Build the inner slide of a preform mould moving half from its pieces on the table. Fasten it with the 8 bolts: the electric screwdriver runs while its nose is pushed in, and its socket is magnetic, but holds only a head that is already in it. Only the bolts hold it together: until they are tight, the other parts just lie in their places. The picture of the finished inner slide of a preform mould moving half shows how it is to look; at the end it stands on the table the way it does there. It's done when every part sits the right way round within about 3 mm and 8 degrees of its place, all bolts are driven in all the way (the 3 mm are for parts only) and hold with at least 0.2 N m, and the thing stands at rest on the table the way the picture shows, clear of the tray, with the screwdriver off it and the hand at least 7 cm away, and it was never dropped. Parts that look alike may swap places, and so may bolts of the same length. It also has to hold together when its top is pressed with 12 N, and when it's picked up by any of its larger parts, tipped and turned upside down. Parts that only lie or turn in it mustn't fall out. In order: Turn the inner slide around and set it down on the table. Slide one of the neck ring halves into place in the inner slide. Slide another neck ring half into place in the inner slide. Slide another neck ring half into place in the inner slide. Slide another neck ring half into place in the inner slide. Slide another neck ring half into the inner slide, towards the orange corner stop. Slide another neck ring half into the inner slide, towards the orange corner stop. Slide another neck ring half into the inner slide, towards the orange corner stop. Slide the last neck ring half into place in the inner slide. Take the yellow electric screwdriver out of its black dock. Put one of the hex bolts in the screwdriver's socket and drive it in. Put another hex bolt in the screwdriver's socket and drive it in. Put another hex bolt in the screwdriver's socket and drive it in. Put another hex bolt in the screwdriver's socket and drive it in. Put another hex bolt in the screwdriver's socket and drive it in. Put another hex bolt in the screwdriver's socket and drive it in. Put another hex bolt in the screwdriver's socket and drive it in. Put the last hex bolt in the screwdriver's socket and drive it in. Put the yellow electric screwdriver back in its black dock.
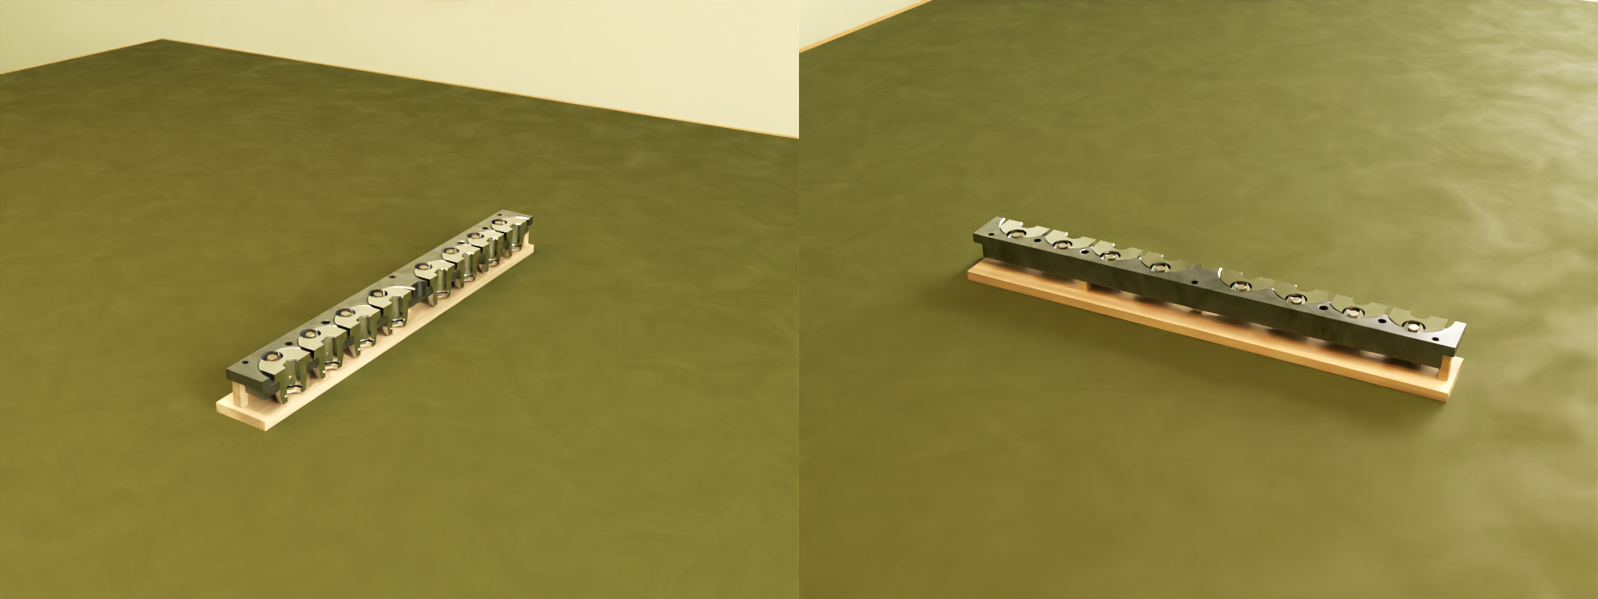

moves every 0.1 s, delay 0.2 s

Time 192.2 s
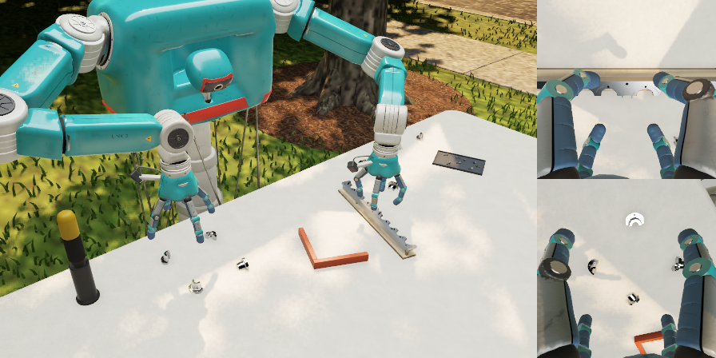C532 R454651450501600500579500562126t500427623i572500623m500572623r428500623e390582422 L570665495500600500408500540076t500545623i544500623m500455623r456500623e579599565

L499515500t500476493i467500489m500533489r533500489
L499516501t500478494i472500491m500528491r528500491
L500515501t500505503i510500504m500490504r490500504
L500513501t500512505i519500507m500481507r481500507
L499510501
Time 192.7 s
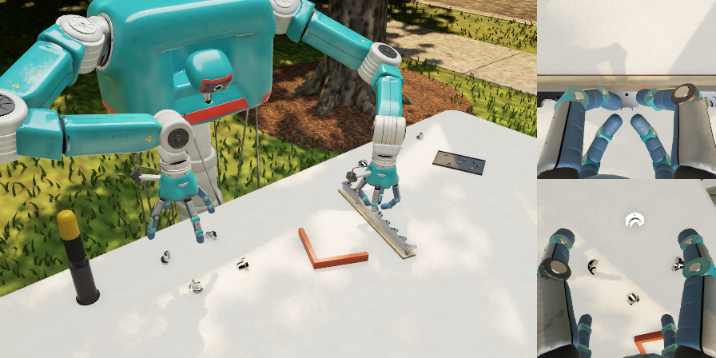C532 R454651450501600500579500562126t500427623i572500623m500572623r428500623e390582422 L570674495500600500408500540022t500521618i514500616m500486616r486500616e577603565

L499509501i517500505r490500502
L499508501i520500507
Lt500496501i509500508m500504501r504500501
Lt500496500i507500507m500504500
Lt500495500m500504500r505500500
